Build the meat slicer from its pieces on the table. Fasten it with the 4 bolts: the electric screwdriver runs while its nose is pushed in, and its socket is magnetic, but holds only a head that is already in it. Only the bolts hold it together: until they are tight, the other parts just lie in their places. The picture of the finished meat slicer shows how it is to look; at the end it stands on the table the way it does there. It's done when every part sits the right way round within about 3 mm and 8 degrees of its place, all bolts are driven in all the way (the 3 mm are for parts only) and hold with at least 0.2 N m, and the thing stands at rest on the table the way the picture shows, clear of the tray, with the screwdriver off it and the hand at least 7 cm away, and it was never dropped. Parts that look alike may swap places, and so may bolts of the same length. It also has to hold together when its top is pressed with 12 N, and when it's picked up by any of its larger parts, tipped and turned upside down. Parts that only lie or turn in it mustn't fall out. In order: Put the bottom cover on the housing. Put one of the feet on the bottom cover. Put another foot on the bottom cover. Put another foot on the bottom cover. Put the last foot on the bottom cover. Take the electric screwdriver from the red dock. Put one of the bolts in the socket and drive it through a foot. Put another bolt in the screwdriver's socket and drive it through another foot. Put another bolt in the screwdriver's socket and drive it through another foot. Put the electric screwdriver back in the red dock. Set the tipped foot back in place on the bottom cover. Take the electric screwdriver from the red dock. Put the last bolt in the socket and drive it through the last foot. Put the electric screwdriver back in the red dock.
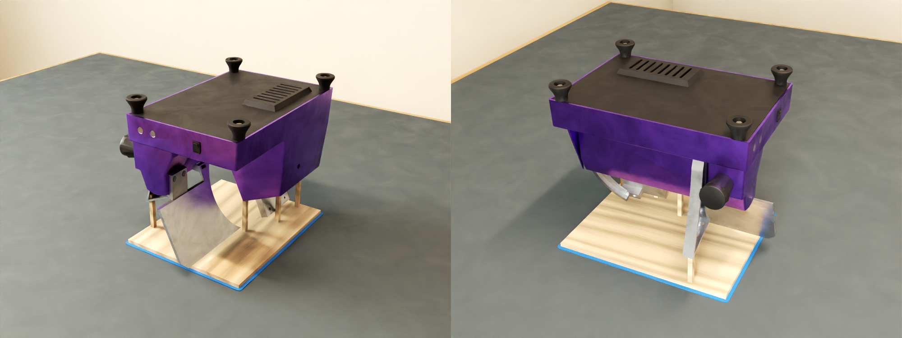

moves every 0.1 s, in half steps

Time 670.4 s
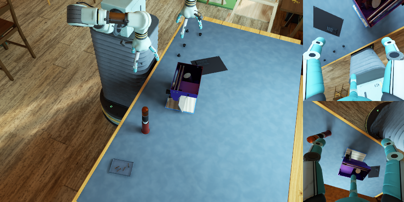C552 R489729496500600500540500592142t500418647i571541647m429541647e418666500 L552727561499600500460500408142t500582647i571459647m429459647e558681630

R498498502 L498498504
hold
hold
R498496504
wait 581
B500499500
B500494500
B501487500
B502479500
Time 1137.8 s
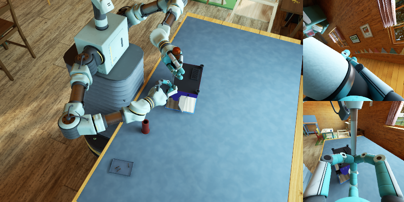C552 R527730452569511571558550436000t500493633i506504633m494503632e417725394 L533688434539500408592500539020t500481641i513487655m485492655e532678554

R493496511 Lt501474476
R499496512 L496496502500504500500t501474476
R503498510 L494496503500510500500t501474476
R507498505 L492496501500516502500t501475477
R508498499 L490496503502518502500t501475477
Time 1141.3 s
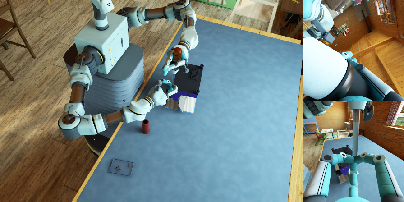C552 R527730452569511571558549436000t500493633i506504633m494503632e418725394 L518688434454499411589500454018t500480641i508492652m482490657e543695558

R499494506 Lt501474477i504510500
Lt501474476i504510500m507519495
Ri486491487 Lt501473475i504510500m504517495
Lt501472475i504510500m506518494
Lt501475477m504517495
Lt501476478i503510500m506518494
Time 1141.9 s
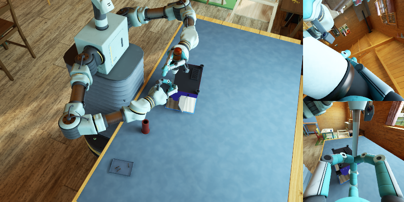C552 R527730453569511571558550436000t500493633i506505633m494503632e418725394 L518688434454499411589500454021t500480640i512489654m484491656e542695558

Lt501476478m504517494
Lt501475477m505518494
Lt501474476i500512499m501515495
Rt500510491i488492489m511494491 Lt501475477m498513496
R498498502t500509493i490493491m509495493 Lt501476478
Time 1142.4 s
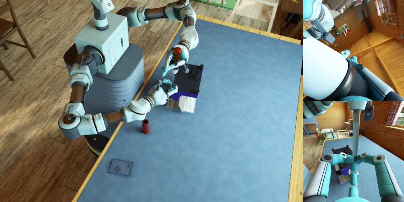C552 R527730453569511571558549436000t500493633i506505633m494503632e418725394 L518688434454499411589501454018t500479639i513487655m490495652e542695558

R496498502t500507494i492494493m508496495 Lt501477479i501512499m495511498
R496500502i493495495m506497496 L498496504t501477479m493510500
R494504503t500506495i494495495 Lt501476478m492509501
R496508502i494496496m505497497 Lt501476478m492509501
R498514502t500505496i495496496 Lt501477479
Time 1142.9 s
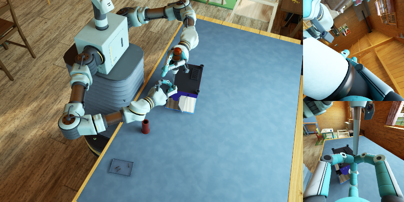C552 R527731453569511571558549436000t500493633i506504633m494503632e417725393 L518688434454499411589501454022t500479639i514486656m486493654e542695558

R500518502m504498497 Lt501477480i500514499
R500522504 Lt501478480i499514499
R500522504i495497497 Lt501476479m496511499
R498522504 Lt501474478i498515498
Ri496497497m504498498 Lt501475478i497516498
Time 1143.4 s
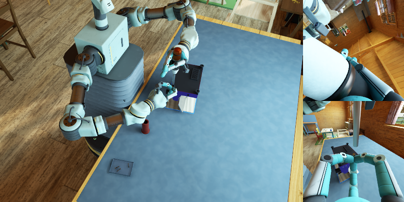C552 R527736453569511571558550436000t500493633i506504633m494504632e418728393 L518688434454499411589501454023t500483642i518484657m484492655e543695558

Lt501474477i496516497m497512499
Lt501473477
Lt501474477
Lt501474477i496516497m500513498
Lt501472476
Lt501473476m501514498
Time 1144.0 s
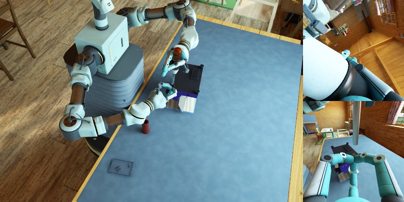C552 R527737453569511571558549436000t500493633i506504633m494504632e418728393 L518688434454499411589501454021t500480640i512488655m484492655e542695558

Lt501474477i498515497
Lt501476478m501514498
Lt501475477m502514497
Lt501473475i499515498m504515497
Lt501475477i499515498
Lt501477479i499515498
Lt501477479i500514498m502514497
Lt501476478
Lt501475478m502514497
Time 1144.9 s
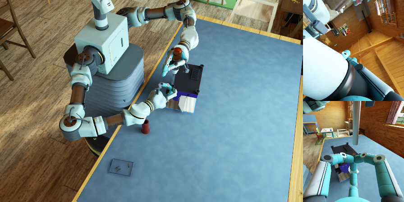C552 R527737452569511571558549436000t500493633i506504633m494504632e418728393 L518688434454499411589501454019t500483642i512488655m484491656e542695558

Lt501474477m504515496
Lt501473476i500514498m504515496
Lt501472476
Lt501473476i501514499
Lt501473475m500513498
Lt501472475
Lt502474476i499515498m500513498
Lt502476478i498516498
Lt502476478i497517497
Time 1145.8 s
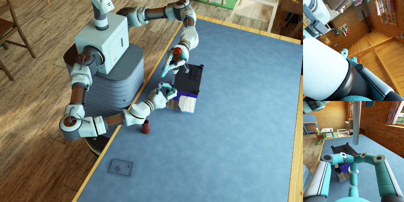C552 R527737453569511571558549436000t500493633i506504633m494504632e418728393 L518688434454499411589501454025t500479640i518484657m485492655e542695558

Lt502476478i496518497m501514498
Lt502474477i497517497
Lt502474477i497517497m502514497
Lt502473476i496517496
Lt501471475m508518495
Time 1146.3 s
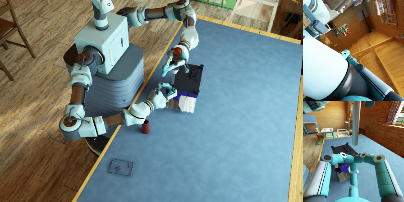C552 R527737453569511571558549436000t500493633i506504633m494504632e418728393 L518688434454499411589501454020t500486644i513488655m481489657e543695558

Lt501470474i498516497m509519494
Lt502471475i497516497m509519494
Lt502472474i498516497m504516496
Lt502472474m509519493
Lt502471473i499516497m503516495
Lt502473475i499515497m508519493
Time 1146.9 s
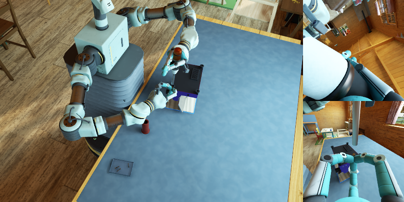C552 R527737453569511571558549436000t500493633i506504633m494504632e418728393 L518688434454499411589501454019t500480640i510489654m485491656e543695558

Lt502475476m502516495
Lt502475476m499514496
Lt502474476m495512498
Lt502476477i501514499m495512499
Lt502475477i502514499m494512500
Lt502475477i502514499m494512500
R500496502t500507494i493495495m507496495 Lt502475477i503513499
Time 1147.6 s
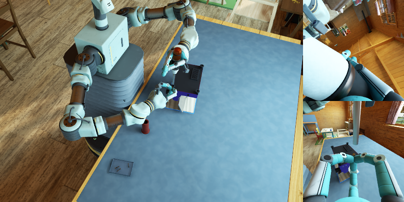C552 R527737453569511571558549436000t500493633i506504633m494504632e418728393 L518688434454499411589501454018t500481641i511489655m487493654e542695558

R500494500t500511491i488492490m512494491 Lt502473476
R500492500e506492499 Lt502474476m498515498
R498490500t500509493i491494493m509495494 Lt502473475m499515498
R498490500t500506495i495496496m505497496 Lt502472475m500516497
Ri496497497m504498497 Lt502474476i500515498m500515497
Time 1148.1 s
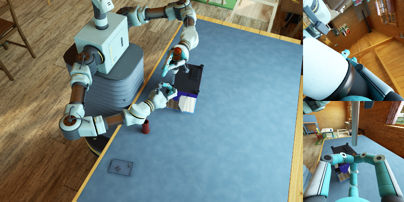C552 R527736452569511571558549436000t500493633i506504633m494503632e418727393 L518688434454499411589501454022t500479640i514487656m484492655e543695558

Lt502476477
Lt502476477i499515498m499515497
Lt502476477m500515497
Lt502477478m498514498
Rt500505496 Lt502478479
Lt502478479
Lt502478480
Lt502478480
Lt502477479
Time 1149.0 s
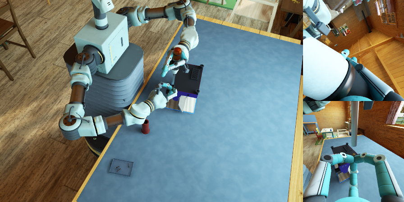C552 R527735452569511571558549436000t500493633i506505633m494504632e418727393 L518688434454499411589501454022t500480640i515487656m485492655e543695558

Lt502475478
Lt502475478i497516497
Lt502475478
Lt502474477i497516497
Lt502475478
Lt502475478m500515498
Lt502475478
Ri496497498 Lt502474477
Lt502473476m500515498
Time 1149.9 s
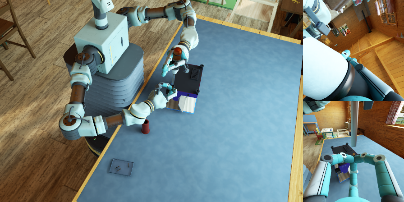C552 R527735452569511571558549436000t500493633i506505633m494504632e418727393 L518688434454499411589501454022t500482642i512488655m480489657e543695558

Lt502473476m502516497
Rt500504497i496497497 Lt502473476
Lt502473476m504517497
Lt502473476m505518496
Lt502472475m505518496
Lt502472475m504517496
Lt502472475m503516496
Lt502473476m504516496
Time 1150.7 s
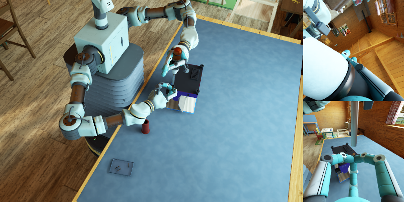C552 R527735452569511571558549436000t500493633i506504633m494504632e418727393 L518688434454499411589501454020t500480640i512488655m485492655e543695558

Lt502474476i500514498m503516496
Lt502472475
Lt502470474
Lt502471474m502515497
Lt502471474m500514497
Lt502471473
Lt502473474m500514497
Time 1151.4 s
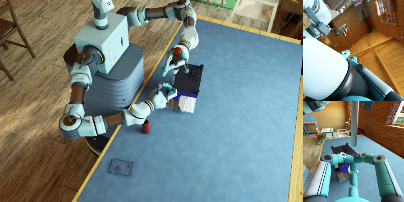C552 R527735452569511571558549436000t500493633i506504633m494504632e418727393 L518688434454499411589501454019t500479639i512488655m488494654e543695558

Lt502475476m499513498
Lt502476476m498513498
Lt502476477m498513498
Lt502476477m499513498
Lt502476477m498513498
Lt502476477
Lt502475477m500514498
Lt502476478
Lt502477478m500514498
Lt502475477
Lt502476478m501515497
Lt502477479m501515497
Lt502477479i500514499m501515497
Lt502476479m502515497
Lt502475478
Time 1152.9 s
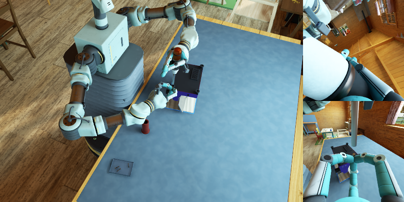C552 R527735452569511571558549436000t500493633i506504633m494504632e418727393 L518688434454499411589501454021t500484643i516486656m484492656e543695558

Lt502474477i500514498
Lt502471476
Lt502472476i499515498
Lt502472476i497516497m502515497
Lt502472475i496516497
Lt502472475
Ri495497497 Lt502472475i497516497
Lt502474476m503515497
Lt502473476
Lt502474476
R498490504 Lt502473475m502515497
R498480504 Lt502471474i499515498
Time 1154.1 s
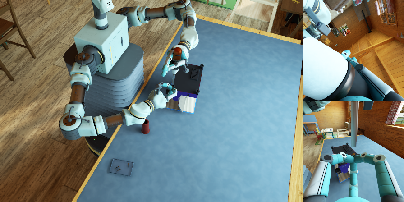C552 R527735452569511571558550436000t500493633i506504633m494504632e418727393 L518688434454499411589501454021t500481641i512488655m483491656e543695558

R501472506 Lt502473475
R501474506 Lt502475477m502515496
R501478506t500504498 Lt502475476i498515497m503515496
R498482504 Lt502474476m503515496
R498486504 Lt502474476i498515497m502515497
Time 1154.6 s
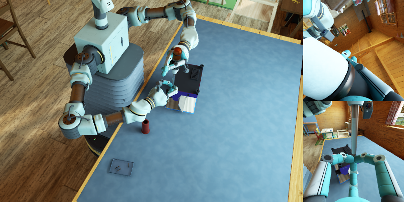C552 R527731452569511571558549436000t500493633i506505633m493504632e418725393 L518688435454499411589501454019t500478639i511489655m487493654e543695558

R497488506i495496495 Lt502476477m500514498
Lt502476477i499514498
R494494505 Lt502476478m500514497
R494496503 Lt502477478i500514498
R498498498 Lt502477478i500514498
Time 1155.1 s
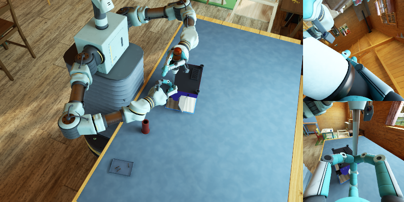C552 R527730452569511571558549436000t500493633i506505633m493504632e418725394 L518688434454499411589501454019t500479639i511488655m487493654e543695558

R502496496 Lt502476478m500514497
R506496497 Lt502477479m499513498
R506496501 L498496502500496498500t502478479i501513499m498513499
R507496507 L502496502500492498500t502477479
R501496510 L504496502502486500500t502476478m500514498
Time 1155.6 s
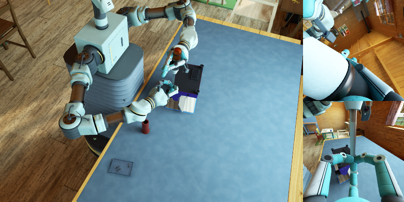C552 R528730452569511571558550436000t500493633i506505633m494504632e418725394 L518688434455499410590500455025t500478639i514487656m482491656e543695558

R497496512 L506494501502484500500t502478480i499514498m500514498
R491496511 L506494501502482500500t502478480i499514498
R489498507 L506496499502482498500t502478480m502515497
R490498503 L506496499502482500500t502478480i498515498
R494498499 L506496499500480498500t502478481i497515497m505517496
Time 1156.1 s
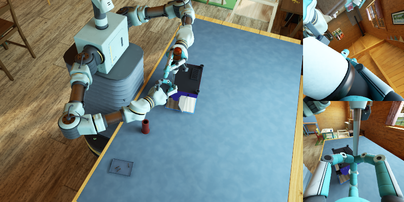C552 R527730453569511571558549435000t500493633i506505633m494504632e418725393 L520688433467499406594500467027t500479640i515486656m480489657e543693560

R498498498 L510496501500476500500t502478481i496516497m506517496
R502502500 L514494501502466500500t502477480i496516497
R502504502 L518494502502458500500t502474478i497515497m506517495
L520496500502452498500t502474478m506517495
R498498502 L522498502502450498500t502475478m504516495
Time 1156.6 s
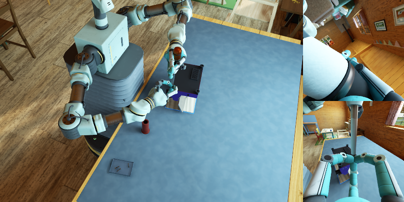C552 R527731452569511571558549436000t500493633i506505633m494504632e418725393 L525688432493499400600501493020t500480640i511489655m483491656e541689561

R498494502 L522498502502448500500t502477480i499514498m506517494
R498492504 L520498504502454500500t502478480m503515495e468458483
R497492508 Lt502478480i500513498m501514495
R495492508 Lt502478481m498512497
R495492507 Lt502479482
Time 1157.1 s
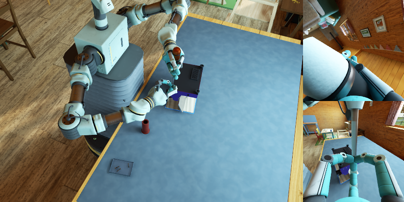C552 R527730452569511571558549436000t500493633i506505633m494504632e418725394 L529688432516499401599501516014t500480641i511489655m491496652e537683559

R496494502 Lt502479482m495510500
R500496498 L498496504502498500500t502476480m494510500
R501496494 Lt502475479m494510500
R506496495 Lt502475479
R506496501 L500496504500498500500t502475479i501513499m495511500
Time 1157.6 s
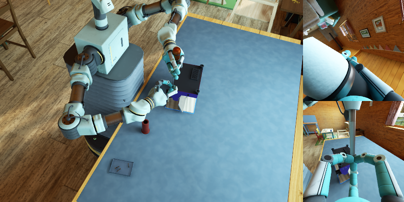C552 R527730451569511571558550436000t500493633i506505633m494504632e418725394 L529688433517500401599500517016t500481641i511489655m487494654e537682559

R505496508 L502496504500492500500t502477480
R501496512 L506496503500486500500t502477480i501513499
R495496512 L506496503502482500500t502478480m499513498
R491498511e500494500 L507496505502480500500t502477480i500514498m501514497
R489498509 L507494507502480500500t502477480i500514498
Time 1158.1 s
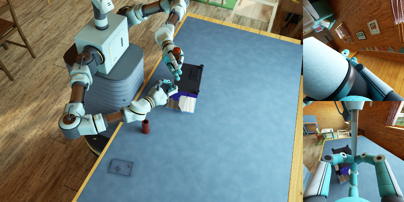C552 R527730452569511571558549436000t500493633i506505633m494504632e418725394 L530688433526500403597500526022t500479640i515487656m485492655e535681557

R490498505 L509494507500480500500t502478481i499514498m501514497
R494498499 L509496507500480500500t502478481i498515498m501514497e476484484
L507496507502482500500t502477480m501514497
R502494498 L505496506t502475479i498515498
R502490504 Lt502476479i499514498
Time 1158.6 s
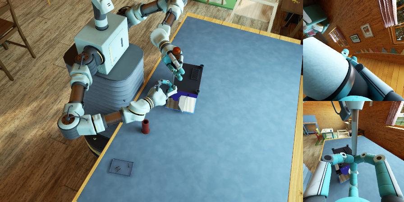C552 R527730452569511571558549435000t500493633i506505633m494504632e417725394 L533688433538499408592500538021t500481641i517485657m487494654e532677555

R503490506 Lt502477480m500514498
Lt502477480i495516497m500513498
Lt502478481i494517496m500513498
Lt502477480i495516496m499513499
Lt502477480i494517496m498513499
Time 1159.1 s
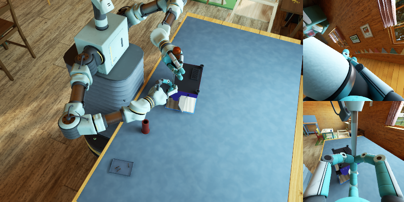C552 R527729452569511571558549436000t500493633i506505633m494504632e418725394 L533688433538500408592500538023t500481641i515486656m483491656e531677555

Ri494496496 Lt502476480i494517496m499513498
Lt502477480i496516496m499513498
Lt502475479i494517495m502515497
Rt500504497 Lt502474478i496515495m504516497
Lt502474478i494516495m505517497
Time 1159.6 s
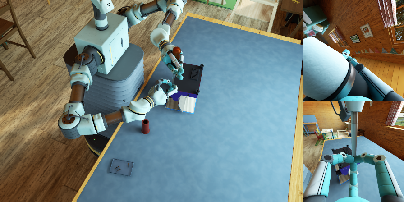C552 R527729452569511571558549436000t500493633i506505633m493504632e418725394 L533688433538500408592499538023t500484643i514487656m479489657e531677555

Lt502474478i499514496
Ri494495495m506497497 Lt502476479i501512497m505517496
R498498504t500505496i493495494m506496496 Lt502475479i502511498m503516497
R500500504i492494494m507496495 Lt502476479i504510499m502515497
R500504502t500506496 Lt502475478i505509500m503516496
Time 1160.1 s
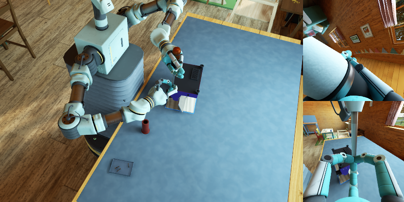C552 R527730452569511571558549436000t500493633i506505633m494504632e418725394 L533688433538500408592499538018t500483643i510491653m482490656e531677555

R500508502t500505497i493495495m506497496 Lt502474478i505508500m503516496
R500510502 Lt502476479m504516495
R500514502i494496495m505497497 Lt502476479i505508501
R500518502t500504497 Lt502474477i505508501m503516496
R498522502e504506500 Lt502474478
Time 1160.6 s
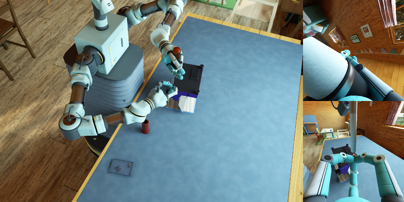C552 R527732452569511571558549436000t500493633i506505633m494503632e418726393 L533688433538500408592500538015t500483643i513488655m489494653e531677555

R498524502i495496496 Lt502474477i502510499m500515497
R498518502 Lt502476478i501510499
Rm504498497 Lt502476479m499514498
R498504502 Lt502478480m498513498
Lt502476479
